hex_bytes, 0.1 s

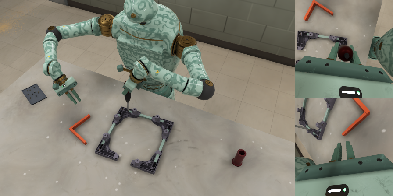R -380 1041 914, 52 77 -36, -84 38 -39, 15. L -105 921 878, -42 89 19, 42 0 91, 32. Base. Camera 1134, 0 74 67, 100 0 0

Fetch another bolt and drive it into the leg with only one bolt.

7DF8BA7B27627D19BFDDC7C68158378097EE7FFCDB800800800
